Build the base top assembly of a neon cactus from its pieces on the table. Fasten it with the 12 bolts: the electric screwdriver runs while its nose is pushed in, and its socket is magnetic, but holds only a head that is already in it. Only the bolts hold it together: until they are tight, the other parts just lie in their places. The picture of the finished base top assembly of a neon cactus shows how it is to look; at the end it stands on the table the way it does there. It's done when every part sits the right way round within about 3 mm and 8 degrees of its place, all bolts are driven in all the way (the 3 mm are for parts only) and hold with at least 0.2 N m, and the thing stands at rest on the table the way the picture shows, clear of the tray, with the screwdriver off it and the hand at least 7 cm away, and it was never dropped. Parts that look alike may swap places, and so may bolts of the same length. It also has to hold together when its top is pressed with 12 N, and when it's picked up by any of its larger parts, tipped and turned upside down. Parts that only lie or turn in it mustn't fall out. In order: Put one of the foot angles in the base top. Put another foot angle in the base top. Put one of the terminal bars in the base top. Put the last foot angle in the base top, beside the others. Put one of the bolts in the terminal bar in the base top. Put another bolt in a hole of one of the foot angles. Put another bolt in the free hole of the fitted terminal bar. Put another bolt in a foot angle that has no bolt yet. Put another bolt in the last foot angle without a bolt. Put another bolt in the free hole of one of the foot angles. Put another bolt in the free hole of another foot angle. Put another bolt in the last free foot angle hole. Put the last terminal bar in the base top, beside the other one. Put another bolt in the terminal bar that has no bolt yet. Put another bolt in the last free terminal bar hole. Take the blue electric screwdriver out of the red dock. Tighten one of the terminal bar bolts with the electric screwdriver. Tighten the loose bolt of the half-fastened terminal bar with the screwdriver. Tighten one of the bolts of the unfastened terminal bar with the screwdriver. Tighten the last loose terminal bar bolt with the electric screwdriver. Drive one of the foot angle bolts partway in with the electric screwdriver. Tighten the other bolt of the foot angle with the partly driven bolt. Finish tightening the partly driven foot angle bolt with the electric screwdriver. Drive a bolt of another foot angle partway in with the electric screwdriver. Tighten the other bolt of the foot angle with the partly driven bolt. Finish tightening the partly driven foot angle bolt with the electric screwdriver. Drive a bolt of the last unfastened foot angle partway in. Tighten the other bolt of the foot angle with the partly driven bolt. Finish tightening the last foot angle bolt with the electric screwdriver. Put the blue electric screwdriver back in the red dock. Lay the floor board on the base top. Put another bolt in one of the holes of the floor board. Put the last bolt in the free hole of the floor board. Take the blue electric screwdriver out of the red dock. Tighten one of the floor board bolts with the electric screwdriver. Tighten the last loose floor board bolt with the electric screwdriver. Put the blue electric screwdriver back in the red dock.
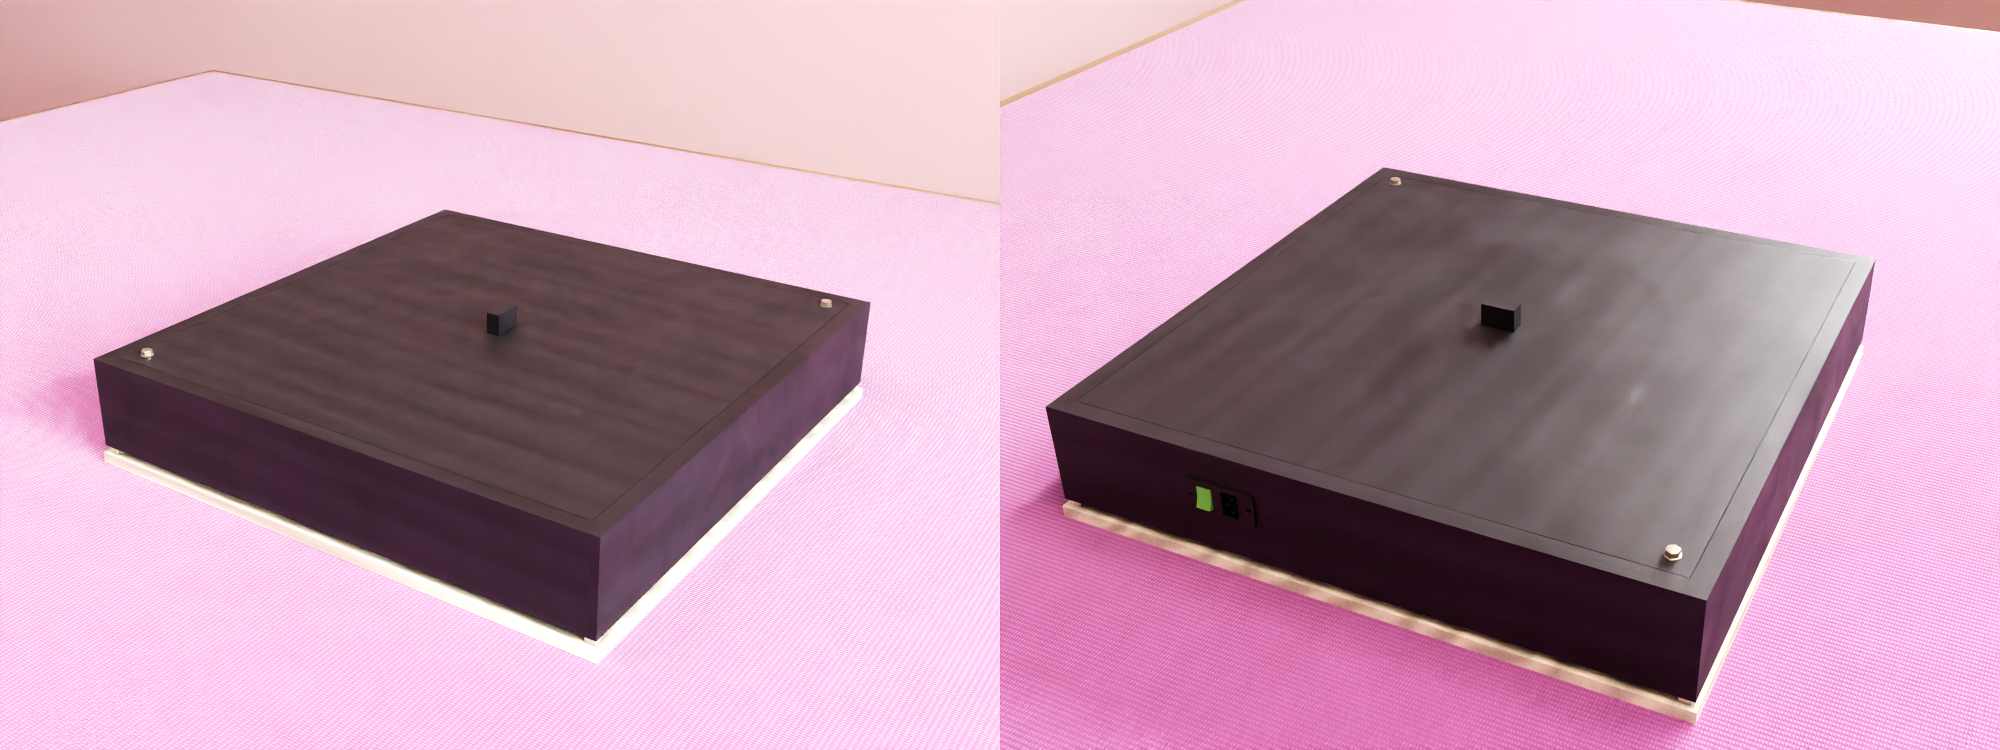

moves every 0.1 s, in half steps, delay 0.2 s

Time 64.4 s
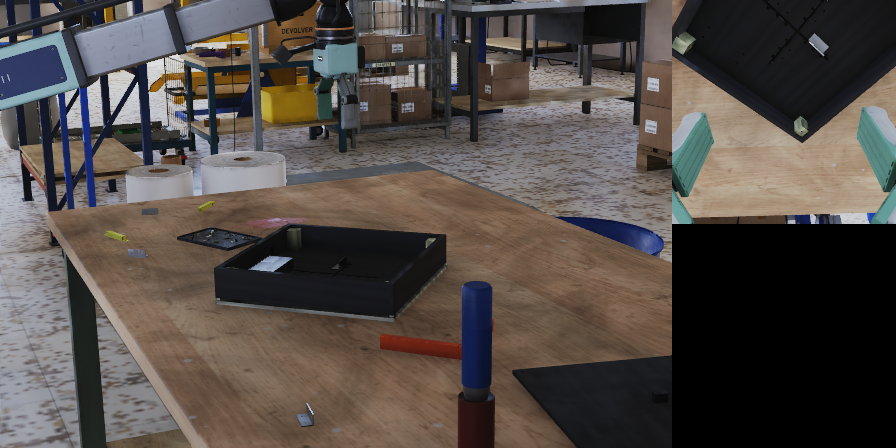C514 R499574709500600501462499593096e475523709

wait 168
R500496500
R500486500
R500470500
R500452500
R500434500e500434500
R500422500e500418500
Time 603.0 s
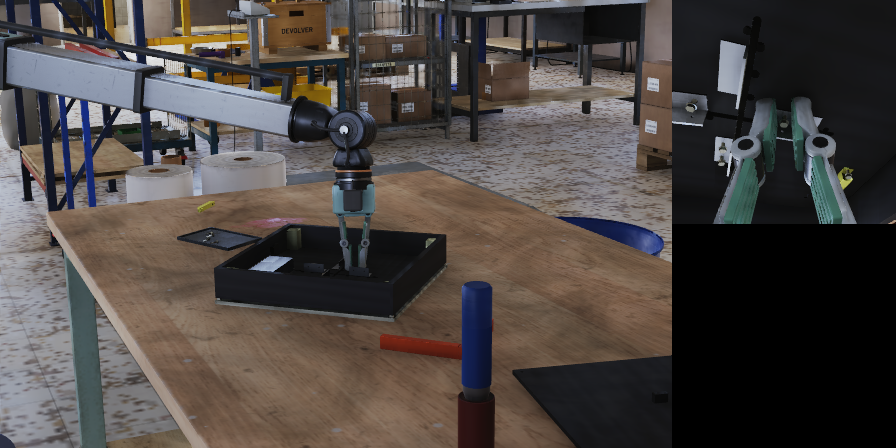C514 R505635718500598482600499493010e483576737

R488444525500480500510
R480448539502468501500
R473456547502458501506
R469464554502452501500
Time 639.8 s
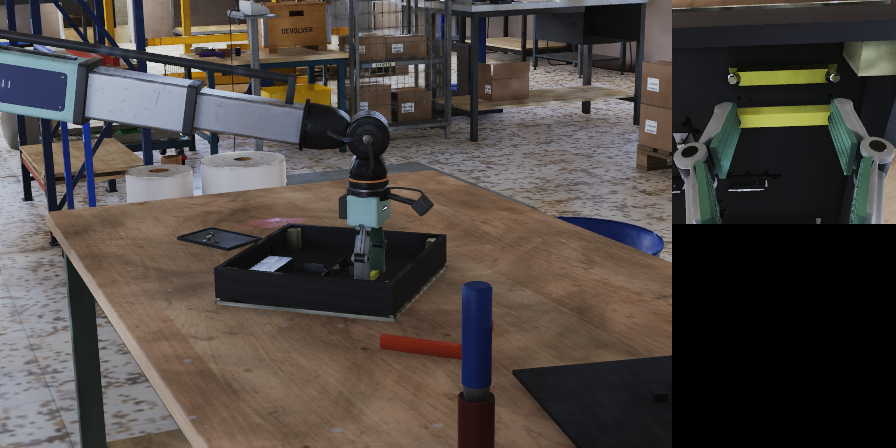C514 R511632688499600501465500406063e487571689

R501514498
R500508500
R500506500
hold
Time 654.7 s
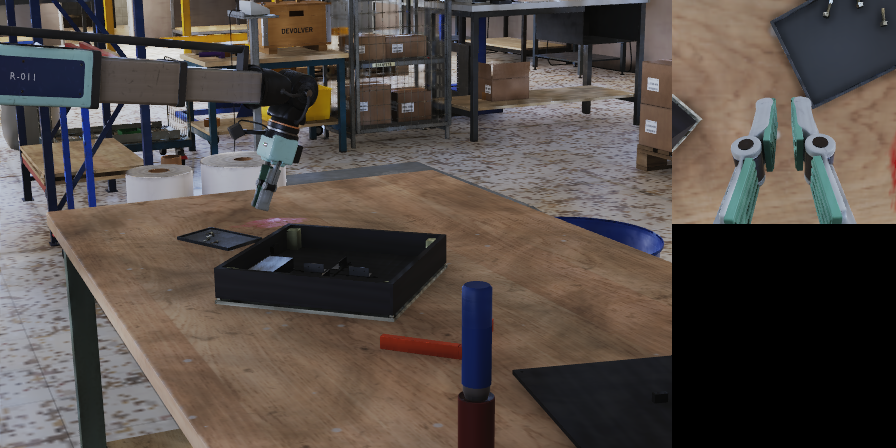C514 R460623785467593486460499592010e460567777

R440514544493536537500
R441516543494534538500
R442516541493532540500
R443518539495532541500
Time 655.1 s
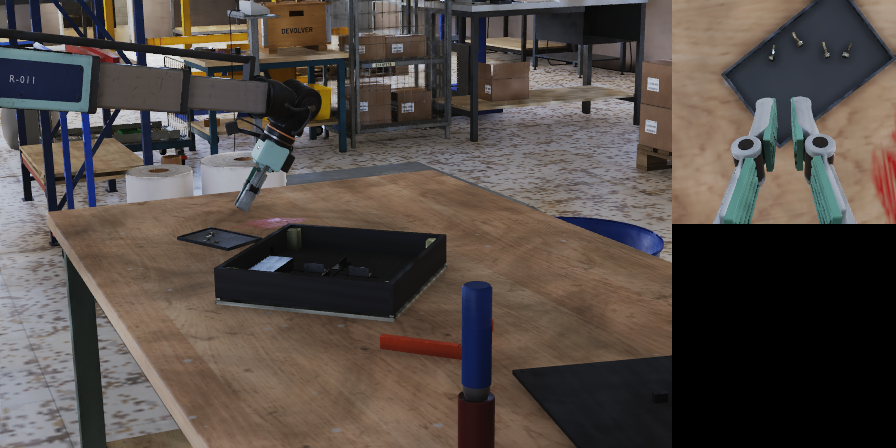C514 R451625793448585489478499598010e462573783

R445518536498532540500
R449520533499530538500
R455522527501526535500
R466524524500520528500
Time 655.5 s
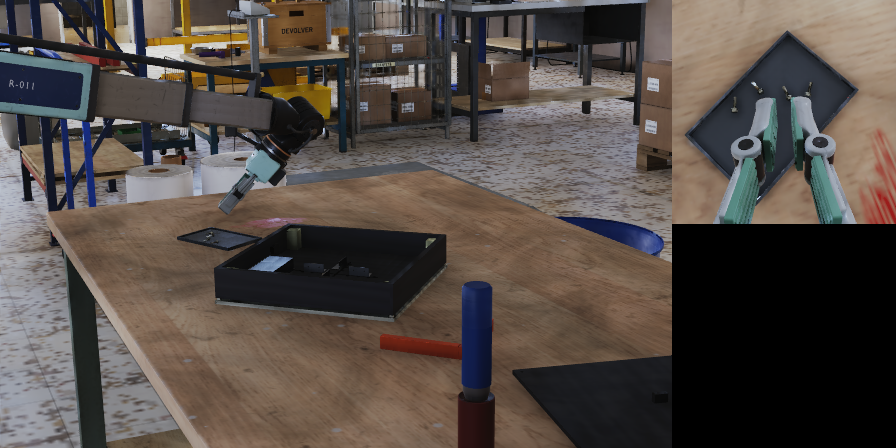C514 R442628799430572497495499600010e464581784

R474528517500516521500
R485526510500510512500
R493524505
R496518502
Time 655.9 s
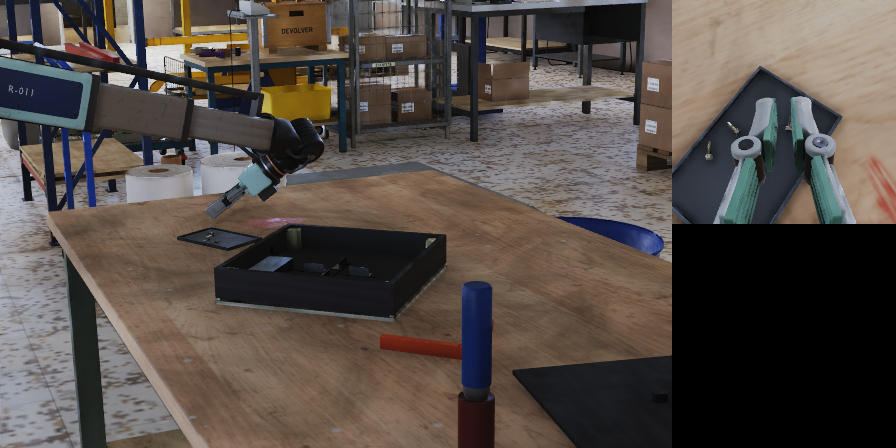C514 R436631803420560506508500600010e464591783

R497514501
hold
hold
hold
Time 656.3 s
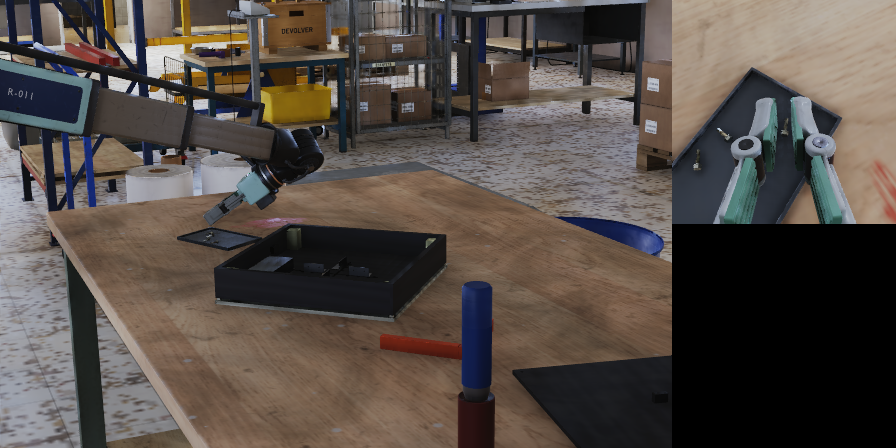C514 R435634803419557508510500599010e464595783

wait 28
R500504500
R500510500
R500514500
R501516498
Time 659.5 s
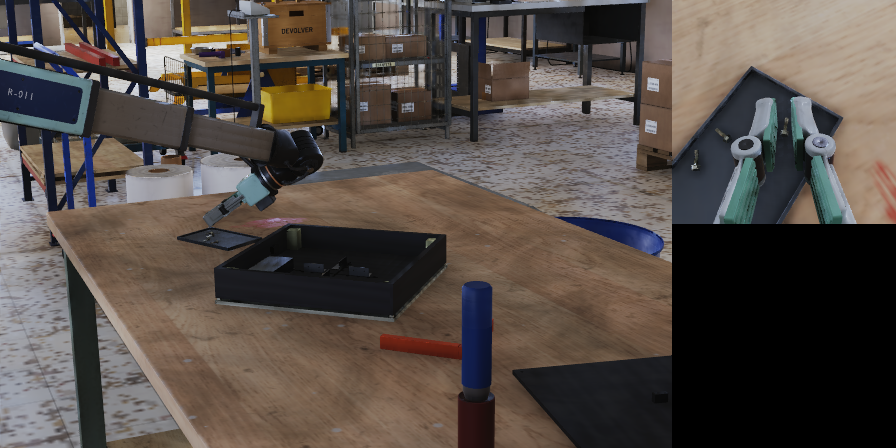C514 R435635803419558508510500599010e463595783

R501516498
R501514498
R500510500
hold
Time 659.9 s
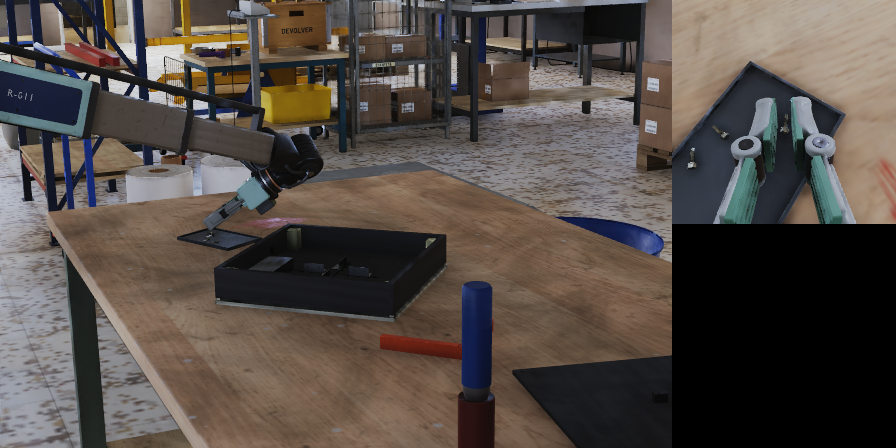C514 R435637803419558508510500599010e464597783

hold
R501500503
hold
R502500505
hold
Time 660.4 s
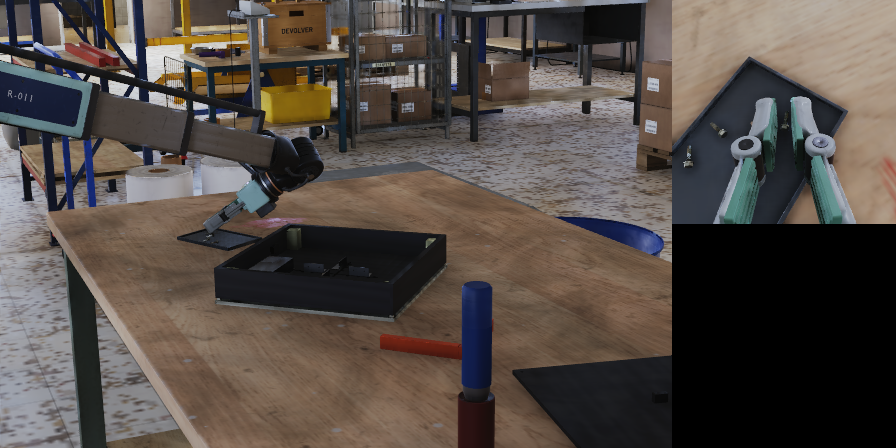C514 R435638803419558508510500599010e464598783

R502500505
R502500505
R502500505
R502500505
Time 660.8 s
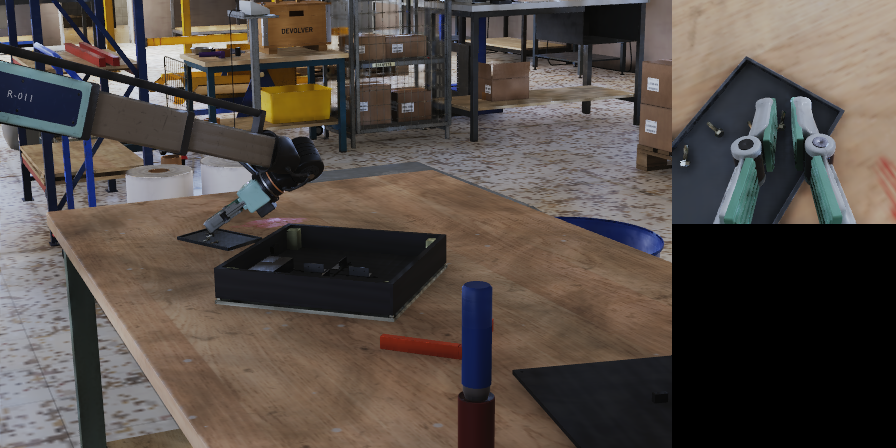C514 R435638804419558508510500599010e464598784

hold
hold
R501500498
R499500497
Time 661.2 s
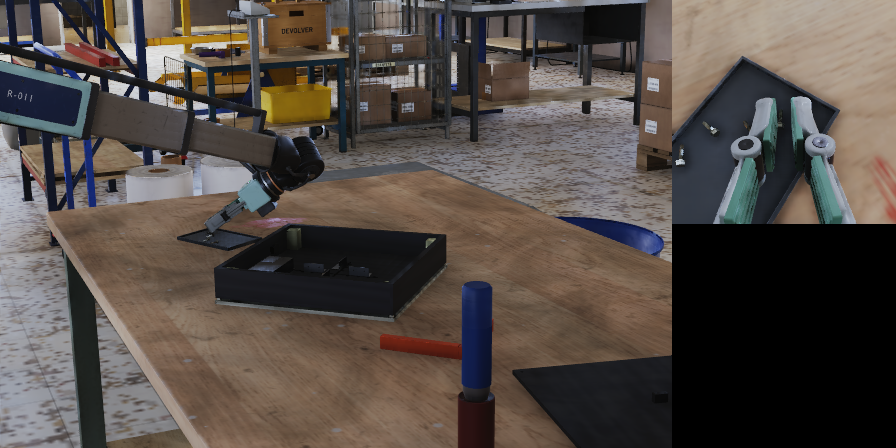C514 R435638805419558508510500599010e464598784

R499502497
R499502497
R499504497
hold
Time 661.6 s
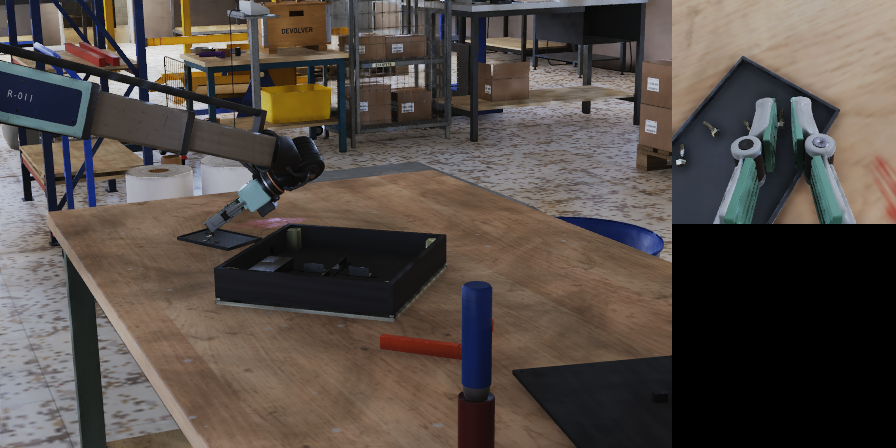C514 R435638805419558508510500599010e464598784

R500504500
hold
hold
R500504500
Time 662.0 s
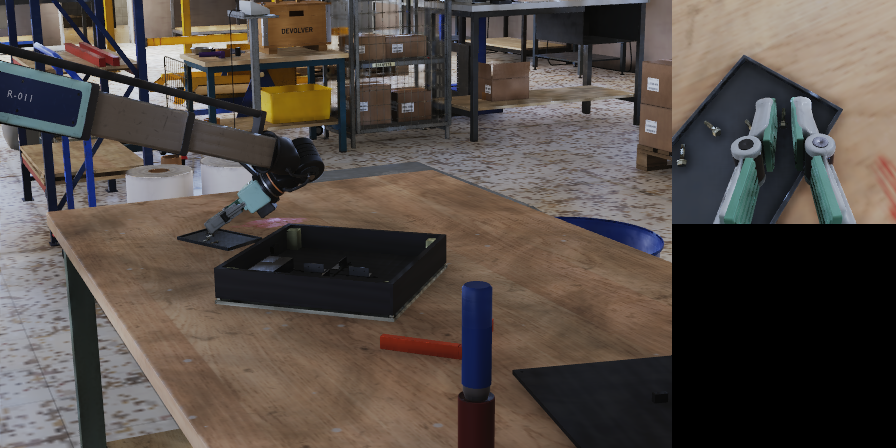C514 R435639804419558508510500599010e464599784

hold
R500504500
hold
R500502500
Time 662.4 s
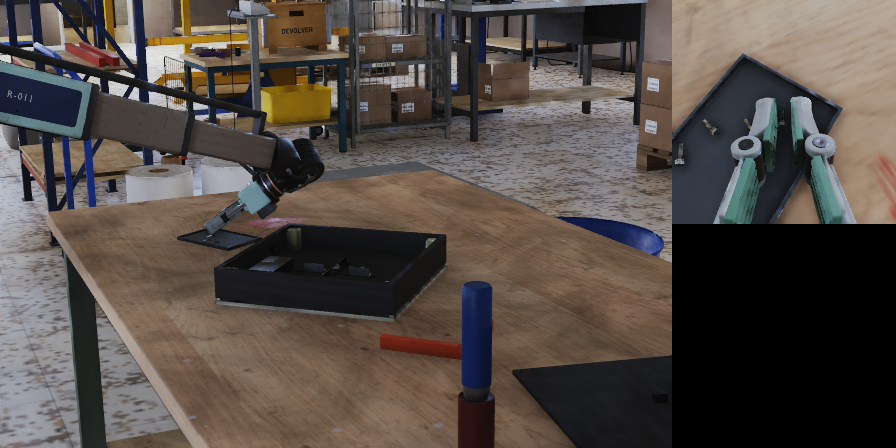C514 R435639804419558508510500599010e464599784

R500504500
hold
hold
R500500500
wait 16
R500500500500494500500
R497500501500486500500
R497500501500484500500
